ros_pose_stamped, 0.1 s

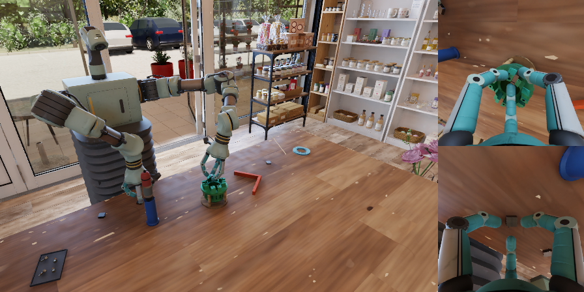R 373 -13 788, 1 0 -100, 21 -98 0, 37, tips 0 -26 132, 23 13 133, -24 14 132. L 500 250 862, -7 -33 -94, -54 81 -24, 24, tips 0 23 147, 12 -7 144, -19 -11 147. Base. Camera 1252 -254 1460, -72 52 -46, 59 81 -1
right_pose: {position: {x: 0.3726, y: -0.0127, z: 0.7880}, orientation: {x: -0.994, y: -0.106, z: -0.004, w: 0.001}}
right_gripper: {position: 0.0373}
right_thumb: {thumb_x: 0.0000, thumb_y: -0.0264, thumb_z: 0.1323}
right_index: {index_x: 0.0229, index_y: 0.0130, index_z: 0.1325}
right_middle: {middle_x: -0.0236, middle_y: 0.0137, middle_z: 0.1323}
left_pose: {position: {x: 0.5002, y: 0.2500, z: 0.8622}, orientation: {x: 0.271, y: -0.947, z: 0.151, w: 0.078}}
left_gripper: {position: 0.0240}
left_thumb: {thumb_x: 0.0000, thumb_y: 0.0234, thumb_z: 0.1470}
left_index: {index_x: 0.0120, index_y: -0.0072, index_z: 0.1441}
left_middle: {middle_x: -0.0195, middle_y: -0.0114, middle_z: 0.1468}
base: {forward: 0.0000, left: 0.0000, turn_left: 0.000}

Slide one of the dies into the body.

right_pose: {position: {x: 0.3725, y: -0.0126, z: 0.7881}, orientation: {x: -0.994, y: -0.106, z: -0.004, w: 0.000}}
right_gripper: {position: 0.0372}
right_thumb: {thumb_x: 0.0000, thumb_y: -0.0258, thumb_z: 0.1324}
right_index: {index_x: 0.0230, index_y: 0.0130, index_z: 0.1324}
right_middle: {middle_x: -0.0237, middle_y: 0.0137, middle_z: 0.1322}
left_pose: {position: {x: 0.5013, y: 0.2500, z: 0.8648}, orientation: {x: 0.271, y: -0.946, z: 0.167, w: 0.051}}
left_gripper: {position: 0.0288}
left_thumb: {thumb_x: 0.0000, thumb_y: 0.0261, thumb_z: 0.1470}
left_index: {index_x: 0.0139, index_y: -0.0082, index_z: 0.1441}
left_middle: {middle_x: -0.0223, middle_y: -0.0123, middle_z: 0.1468}
